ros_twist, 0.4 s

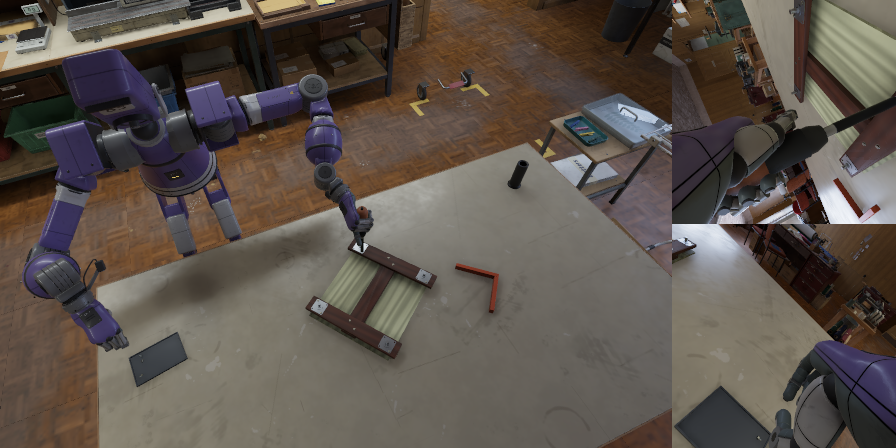R 558 -211 173, -1 -1 -100, 94 34 -1, 4, tips 18 33 106, 18 61 108, 6 44 74, -10 40 66. L 508 541 183, 46 82 -34, -85 52 10, 0, tips 65 -96 79, 21 -29 71, 5 -26 64, -11 -25 57. Base. Camera 1136 202 1119, -58 19 -79, 37 93 -5

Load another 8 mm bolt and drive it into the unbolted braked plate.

right_twist: {linear: {x: 0.000, y: 0.000, z: 0.000}, angular: {x: 0.00, y: 0.00, z: 0.00}}
right_gripper: {position: 0.004}
right_thumb: {thumb_x: 0.000, thumb_y: 0.000, thumb_z: 0.000}
right_index: {index_x: 0.000, index_y: 0.000, index_z: 0.000}
right_middle: {middle_x: 0.000, middle_y: 0.000, middle_z: 0.000}
right_ring: {ring_x: 0.000, ring_y: 0.000, ring_z: 0.000}
left_twist: {linear: {x: -0.007, y: 0.004, z: -0.002}, angular: {x: 0.00, y: 0.00, z: 0.00}}
left_gripper: {position: 0.000}
left_thumb: {thumb_x: 0.000, thumb_y: 0.000, thumb_z: 0.000}
left_index: {index_x: 0.000, index_y: 0.000, index_z: 0.000}
left_middle: {middle_x: 0.000, middle_y: 0.000, middle_z: 0.000}
left_ring: {ring_x: 0.000, ring_y: 0.000, ring_z: 0.000}
cmd_vel: {linear: {x: 0.000, y: 0.000}, angular: {z: 0.000}}
